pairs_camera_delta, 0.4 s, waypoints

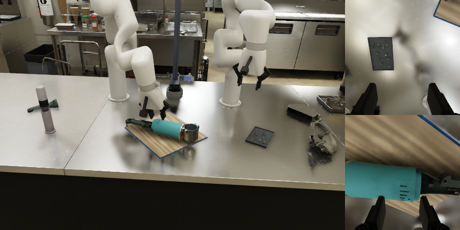R -68 -5 1165, 20 74 64, -92 -9 39, 49. L 328 -136 1126, -2 87 48, -84 -28 47, 70. Camera 674, 3 -88 -48

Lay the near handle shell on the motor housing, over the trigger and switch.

R: position x=-5 y=-29 z=-23 rotation rx=+0.0 ry=+0.0 rz=+0.1 grip=+21 | L: position x=+0 y=+0 z=+0
